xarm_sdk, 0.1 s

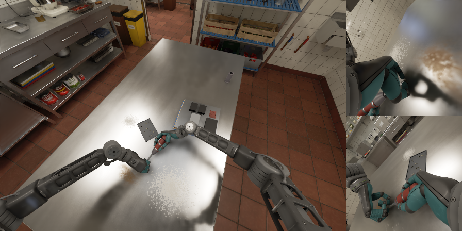R 426 90 808, -76 58 -31, 65 66 -37, 27, tips 15 26 124, 23 67 125, 7 68 125, -11 43 56. L 338 163 762, 25 -24 -94, 66 76 -2, 4, tips 18 -34 106, 18 -60 108, 6 -44 71, -10 -40 64. Base. Head 1 58. Camera 228 1 1477, 52 1 -85, 1 -100 0
right.set_servo_cartesian([425.9, 90.5, 807.9, -129.9, -60.9, 88.9])
right.set_gripper_position(239)
right.move_thumb(15.4, 25.8, 124.4)
right.move_index(23.5, 67.3, 125.2)
right.move_middle(6.5, 68.2, 125.4)
right.move_ring(-10.6, 42.9, 55.7)
left.set_servo_cartesian([338.4, 163.1, 761.6, -178.8, 20.1, 139.5])
left.set_gripper_position(33)
left.move_thumb(17.9, -33.6, 106.5)
left.move_index(18.1, -60.3, 107.8)
left.move_middle(6.1, -44.4, 70.8)
left.move_ring(-9.6, -39.7, 64.4)
base.move(0.0, 0.0, 0.0)
head.move(0.7, 58.4)

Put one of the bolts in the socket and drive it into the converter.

right.set_servo_cartesian([425.6, 91.1, 808.4, -129.8, -60.9, 88.7])
right.set_gripper_position(108)
right.move_thumb(19.6, 57.0, 113.3)
right.move_index(21.5, 51.2, 120.1)
right.move_middle(5.8, 53.4, 120.3)
left.set_servo_cartesian([338.7, 163.5, 761.3, -178.8, 20.0, 139.5])
left.set_gripper_position(60)
left.move_thumb(17.9, -31.6, 106.5)
left.move_index(17.7, -61.1, 108.1)
left.move_middle(6.1, -44.5, 71.9)
left.move_ring(-9.4, -40.0, 64.7)
base.move(0.1, 0.0, 0.0)
head.move(0.8, 58.5)
